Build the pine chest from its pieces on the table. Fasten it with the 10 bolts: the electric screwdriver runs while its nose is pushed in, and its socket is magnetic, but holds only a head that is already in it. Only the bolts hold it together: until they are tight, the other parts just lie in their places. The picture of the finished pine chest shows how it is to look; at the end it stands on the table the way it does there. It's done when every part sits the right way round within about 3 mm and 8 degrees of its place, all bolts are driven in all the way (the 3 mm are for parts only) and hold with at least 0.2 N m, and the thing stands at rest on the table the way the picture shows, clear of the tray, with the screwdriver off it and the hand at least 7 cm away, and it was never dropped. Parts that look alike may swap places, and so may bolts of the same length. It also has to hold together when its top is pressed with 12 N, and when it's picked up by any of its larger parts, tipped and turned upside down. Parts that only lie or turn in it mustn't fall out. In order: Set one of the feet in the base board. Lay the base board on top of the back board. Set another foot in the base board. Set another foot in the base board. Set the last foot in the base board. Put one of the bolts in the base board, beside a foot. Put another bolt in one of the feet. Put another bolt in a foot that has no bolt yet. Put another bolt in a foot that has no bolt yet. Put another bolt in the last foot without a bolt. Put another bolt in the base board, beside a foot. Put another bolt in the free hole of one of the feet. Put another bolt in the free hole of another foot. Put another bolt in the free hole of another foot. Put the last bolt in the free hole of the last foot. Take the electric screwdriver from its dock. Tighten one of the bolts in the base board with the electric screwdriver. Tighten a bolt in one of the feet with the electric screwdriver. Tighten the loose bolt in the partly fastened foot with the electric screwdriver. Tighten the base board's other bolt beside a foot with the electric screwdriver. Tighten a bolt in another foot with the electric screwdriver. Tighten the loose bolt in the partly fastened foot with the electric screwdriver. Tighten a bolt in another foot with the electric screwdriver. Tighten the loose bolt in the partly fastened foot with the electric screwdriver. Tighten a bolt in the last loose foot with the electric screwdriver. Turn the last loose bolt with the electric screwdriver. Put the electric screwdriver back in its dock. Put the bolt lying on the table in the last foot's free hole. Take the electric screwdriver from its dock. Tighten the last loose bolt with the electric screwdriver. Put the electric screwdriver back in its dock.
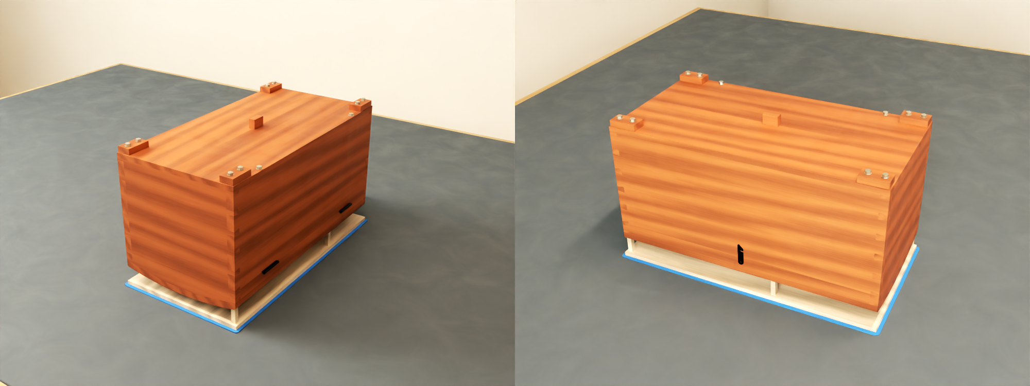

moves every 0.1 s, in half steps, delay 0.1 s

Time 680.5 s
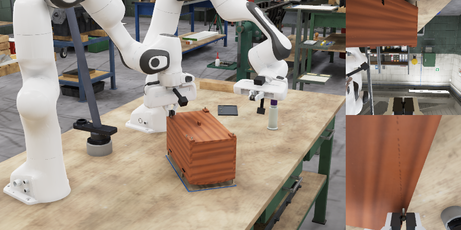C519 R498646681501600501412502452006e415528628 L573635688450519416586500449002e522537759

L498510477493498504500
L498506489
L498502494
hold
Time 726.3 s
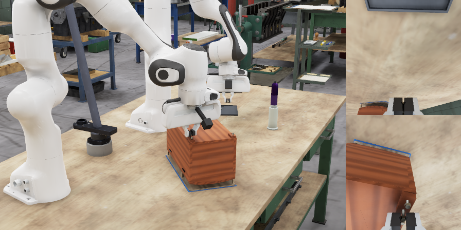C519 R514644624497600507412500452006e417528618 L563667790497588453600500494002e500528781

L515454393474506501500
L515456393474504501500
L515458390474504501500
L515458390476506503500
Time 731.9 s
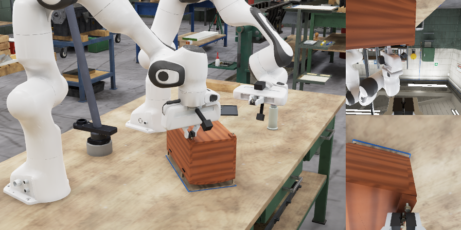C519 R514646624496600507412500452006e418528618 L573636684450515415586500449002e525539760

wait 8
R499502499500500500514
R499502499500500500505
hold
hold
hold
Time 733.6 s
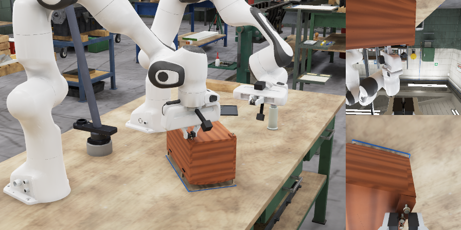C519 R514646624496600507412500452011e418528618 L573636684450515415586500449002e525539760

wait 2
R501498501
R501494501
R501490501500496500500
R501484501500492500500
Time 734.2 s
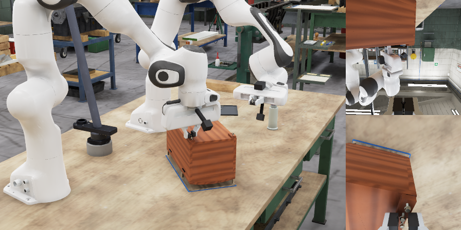C519 R514645624496600507413500451011e417528618 L573636684450515415586500449002e525539760

R505480506500480500500
R511476512497468500500
R520476522497452500500
R532474533499440499500
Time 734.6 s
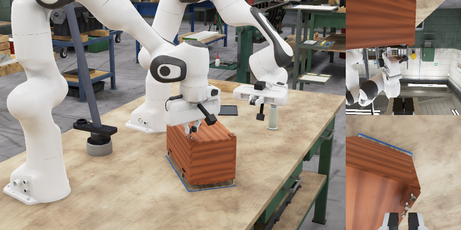C519 R516641626495600505423500436011e417528618 L573636685450515415586500449002e525539760

R543476545499430499500
R554478554499422499500
R563478565499420499500
R569480572500424497500
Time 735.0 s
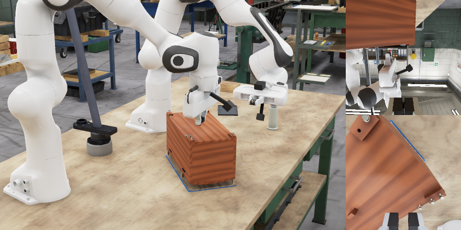C519 R526636636494600502467500406011e425531619 L573636684450515415586500449002e525539760

R573482579502428496500
R575486578502430496500
R576486582500432497500
R579486583500436497500
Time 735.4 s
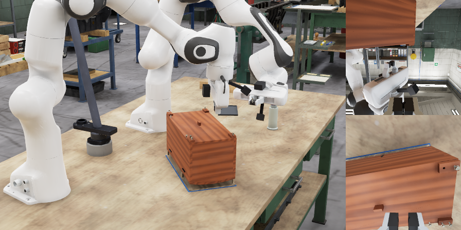C519 R541632652496600499521500402011e439537620 L573636684450515415586500449002e525539760

R579486583502436496500
R578486578502436496500
R575486578502436496500
R569488575503440497500
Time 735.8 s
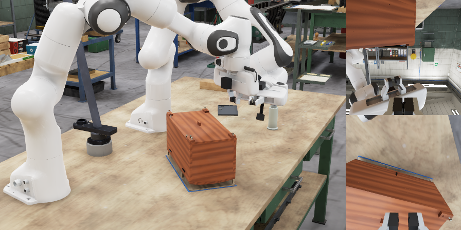C519 R558628669498600498564500423011e454549623 L573636685450515415586500449002e525539760

R561490566503446497500
R551496554503454497500
R537498542500466497500
R525502528500476497500
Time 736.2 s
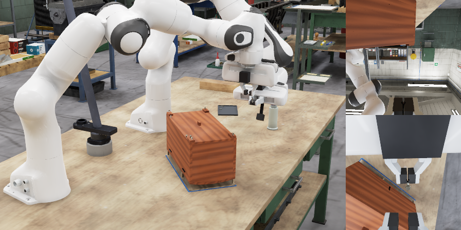C519 R570627682500600500589500454011e464562629 L573636684450515415586500449002e525539760

R515502516501486499500
R508504506
hold
R500500500499500499500
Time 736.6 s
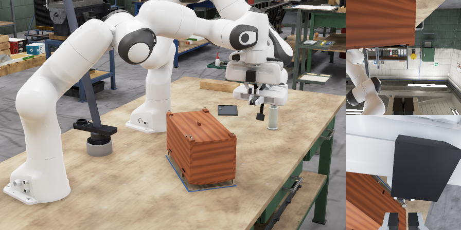C519 R573627685500600500592500462011e466565631 L573636685450515415586500449002e525539760

hold
R500500500
hold
hold
hold
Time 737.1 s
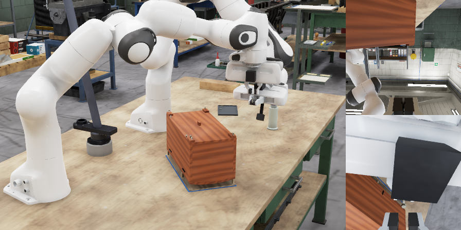C519 R573627685501600500592499462011e466565631 L573636684450515415586500449002e525539760

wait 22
R500504500
R500510497
R499516496
R498520494
R497518497
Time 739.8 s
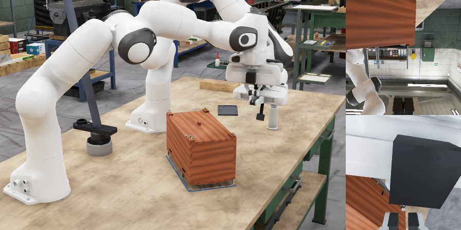C519 R573630684500600499592499462011e466565630 L573636685450515415586500449002e525539760

R499514499
R500510500
hold
hold
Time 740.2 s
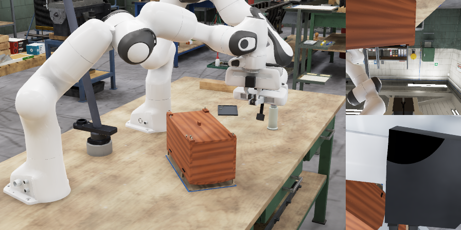C519 R572632684501600499592499462011e466565630 L573636684450515415586500449002e525539760

R500500500
hold
R500500500500500500489
hold
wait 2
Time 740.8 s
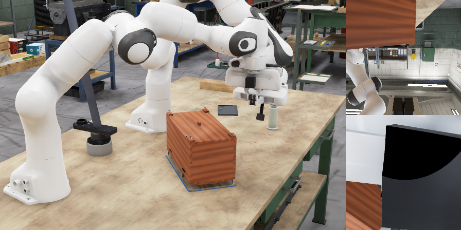C519 R572633684501600499592499462006e466565630 L573636685450515415586500449002e525539760

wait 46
L500500500500500500514
L500500500500500500508
hold
hold
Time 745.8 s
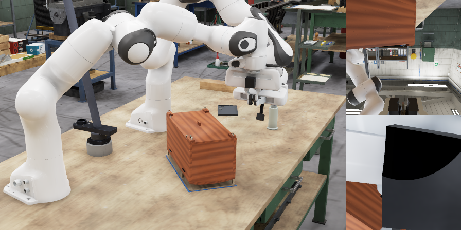C519 R572633684501600499592499462006e466565630 L573636685450515415586500449010e525539760

hold
L501500501
L502500506
L506500513501500499500
R500498500 L509498522503500497500
R496496498500504500500 L508496536507500496500
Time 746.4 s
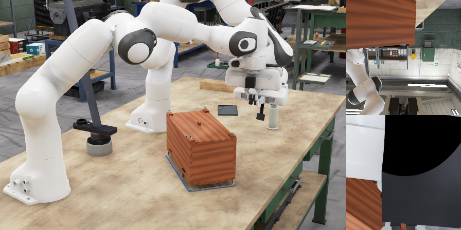C519 R572633684501600499592499462006e466565630 L573636686450516415586500449010e525539761

R488494495500508500500 L507498550513500494500
R475496496500518500500 L505500565518500490500
R459498496500528500500 L501500579521502487500
R441498499500540500500 L495502593526502485500
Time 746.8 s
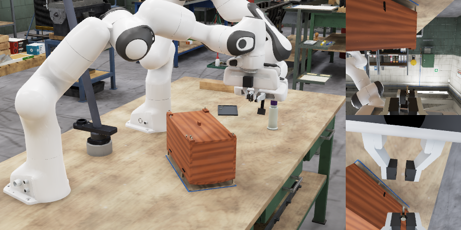C519 R569632684501600499588499453006e463559628 L575636698451527417586500449010e519535765

R425498500501552501500 L490506603529500482500
R408500502501562501500 L485510610529502482500
R396504504500570500500 L484518611529502485500
R391504504500572500500 L484522611528502486500
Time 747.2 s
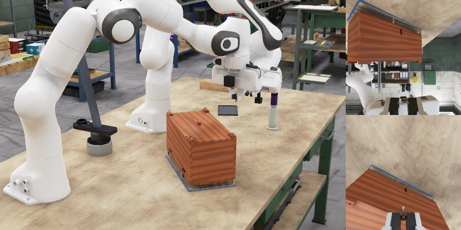C519 R552632684501600500561499421006e449545627 L572638720455548425586500449010e508530771

R389504505500572503500 L484524611525504486500
R389504505500574503500 L485526612525504486500
R389506508500576503500 L485528610523504487500
R393508507500578500500 L485530610523506487500
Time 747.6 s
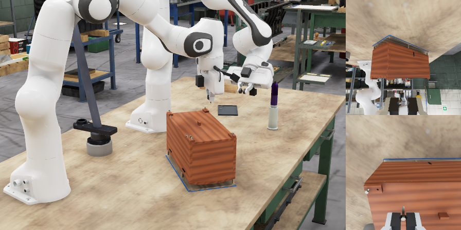C519 R528633685500600500510500401006e432534628 L569643744460565435585500448010e501528776

R401510506500580500500 L485532610522506486500
R409512506500582503500 L487534608522506486500
R420514507500582503500 L487536608521506487500
R437516505500574503500 L487538608521508487500
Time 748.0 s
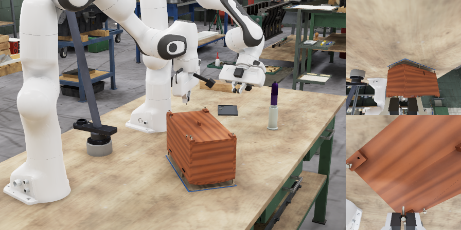C519 R508636686500600500451500413006e418529628 L566649766465577447583499444010e498527779

R453518504501564501500 L484538608522508486500
R467520502501554501500 L484538608523510487500
R479518503500542500500 L487540608522510486500
R490514501499526501500 L485544607524512484500
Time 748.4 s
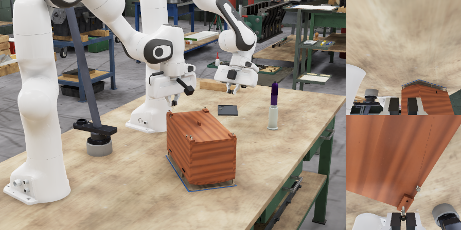C519 R499639687500600500417500444006e414528628 L563657789470587461579500439010e499528782

R497512500499512501500 L487546605522514483500
R500508500500504500500 L488548604524516482500
R500504500 L488550604524520479500
R500502500 L487552600524522479500
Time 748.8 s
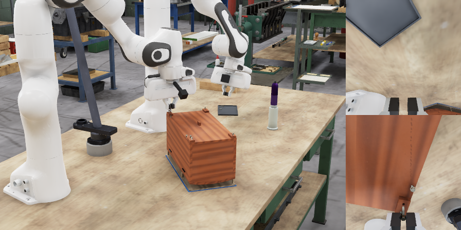C519 R498642687500600500413500452006e415529629 L561667811479595477573499431010e505529785

L488554591523524477500
L488554577521524479500
L492548563518522478500
R500500500500502500500 L495540545515518484500
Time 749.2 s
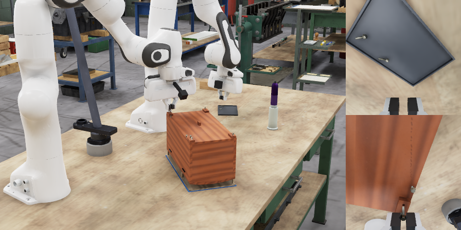C519 R498642687500600500413500451006e415529629 L559677829492599493559499420010e516534789

L495532531511514488500
L498524518506508492500e515514529
L500514508
L501506501501500499500
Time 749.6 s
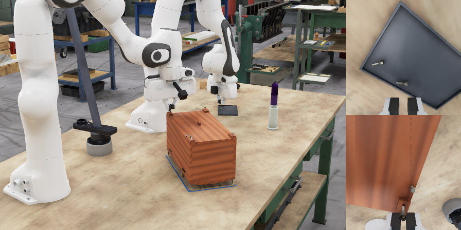C519 R498642687500600500412500452006e415529629 L558683835500600499552499415010e520537794

hold
hold
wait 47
L500502500
L500504500e500502508
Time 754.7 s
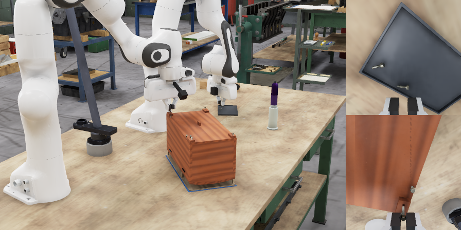C519 R498642687500600500412500452006e415529629 L558684835500600500552500415010e520537794

R499502501 L500508497
R499504501 L503514495500502500500
R499504501 L505518493e509510516
R500504500 L502516496
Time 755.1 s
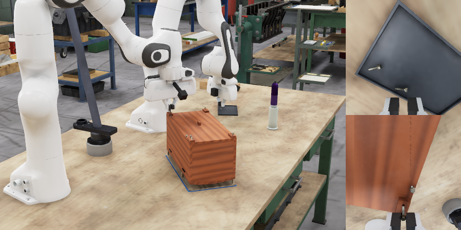C519 R498642687500600500412500452006e416529629 L559686834500600500551500414010e522539797

R500506500 L500512497
R500508500 L501508499e501506513
R500508500 L500506500
R500506500 L499504499
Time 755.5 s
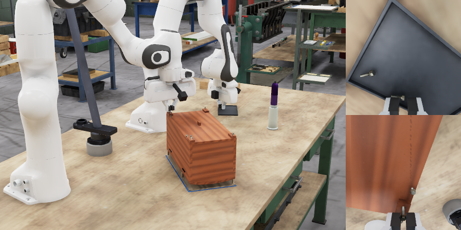C519 R498644687500600500412500452006e417529629 L559688834500600500552500414010e522540799

hold
hold
hold
hold
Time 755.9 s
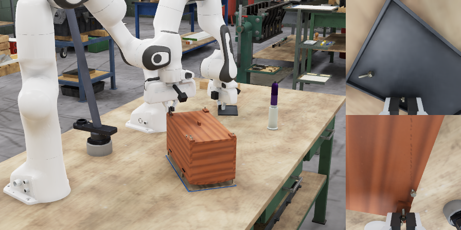C519 R498644687500600500412500452006e417529629 L559689834500600500551500414010e522540800

hold
hold
hold
hold
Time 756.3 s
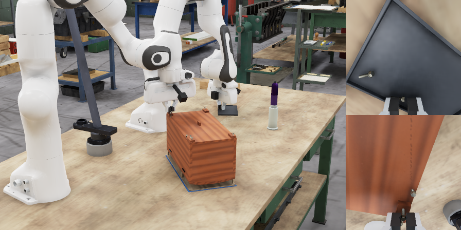C519 R497644687500600500412500452006e417529629 L559689834500600500551500414010e522540800

hold
hold
hold
R500502500 L500500500500502500490
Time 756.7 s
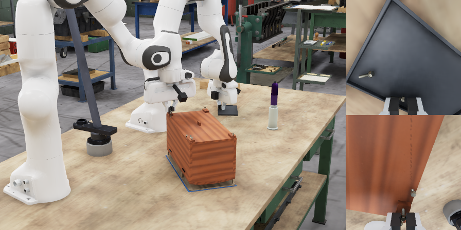C519 R497644687500600500412500452006e417529629 L559689834500600500551500414010e522540800

R500504500
R500504500
R500504500
R500504500
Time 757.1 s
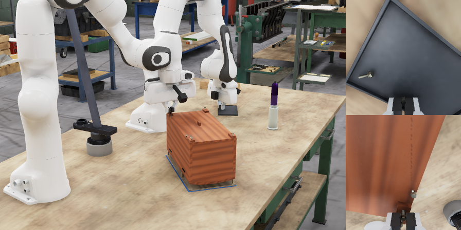C519 R498645687500600500412500452006e417529629 L559689834500600500551500414003e522540800

R500504500
R500504500 Le497500505
R499504501 L504500499
L509498498
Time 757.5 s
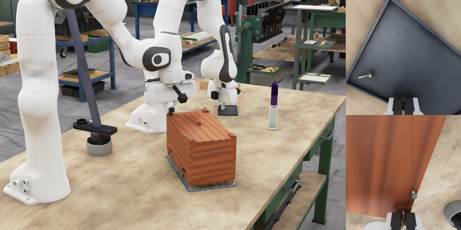C519 R498645687500600500412500452006e418529629 L559689834499600500551500414003e522540800

R497504500 L515498492e499500501
R499504499 L518500490
R500504497 L518500490
L515500492
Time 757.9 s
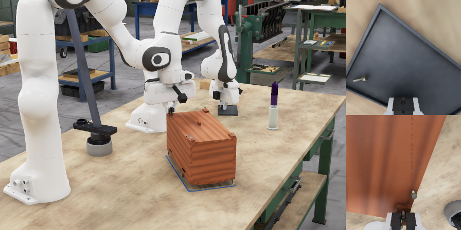C519 R497645687500600500412500452006e418529629 L562689832499600500551500414003e523540800

R501502499 L509500495
R501502501499500501500
R500502500
L501500501
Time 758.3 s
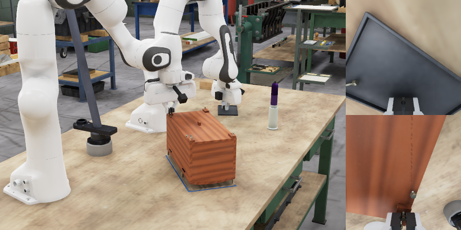C519 R498645687499600499412499452006e418529629 L563689831500600500551500414003e523540799

hold
L500500500
hold
hold
